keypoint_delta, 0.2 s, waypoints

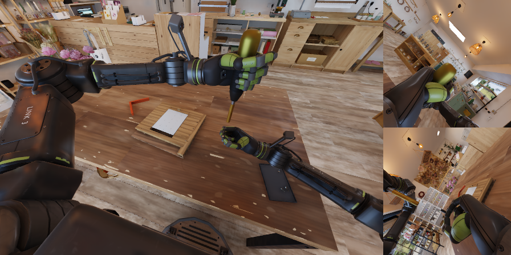R 103 362 285, -94 -19 -29, -30 0 95, 0, tips 18 40 106, 20 53 108, 7 45 63, -10 43 56, -22 42 51. L 139 105 229, 47 -8 -88, -86 17 -48, 0, tips 37 -65 102, 20 -35 72, 5 -34 72, -8 -28 67, -21 -28 67. Base. Head 17 47. Camera 538, 0 73 68, 100 0 0

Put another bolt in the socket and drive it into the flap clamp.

R501500500500501495498501504t500504498i500497498m500500501r500500500l501500500 L501529501492503496501502500t497494496i502492483m500489484r499485485l499489480 B500500500 E500500
